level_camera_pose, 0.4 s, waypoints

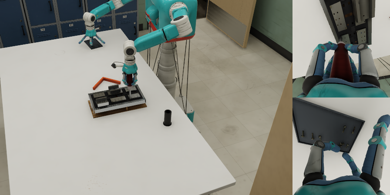R -407 1205 2229, 0 100 0, 2 0 -100, 13, tips 0 -13 111, 94 0 111, 0 13 111, -94 0 111. L -85 1053 1507, -2 100 0, -72 -1 70, 26, tips 0 21 122, 20 0 122, 0 -19 122, -19 0 122. Base. Camera 1233, 0 61 79, 100 -1 0
R398801807500600500502500400013t500500500i500500500m500500500r500500500 L479763627498600500428499570026t500500500i500500500m500500500r500500500 B500500500

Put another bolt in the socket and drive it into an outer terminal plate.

R399807807499600500501500400013t500499500i503500498r497500498 L479765627499600501428499570011t502471480i460508468m510530480r528510482
